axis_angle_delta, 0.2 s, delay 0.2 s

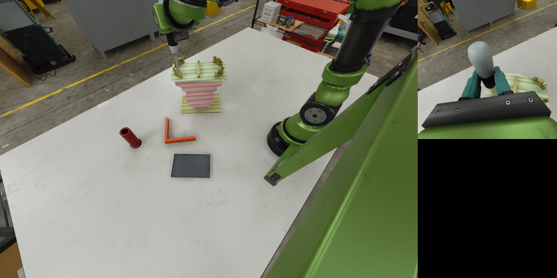R 457 184 1107, 82 -29 -49, -34 -94 0, 32. Camera 28 452 1291, 36 -36 -86, -71 -71 0

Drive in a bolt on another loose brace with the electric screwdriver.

position: 0.0 -0.3 -0.7; rotation: 0.25 0.95 -0.19 0.7; gripper: 2.2
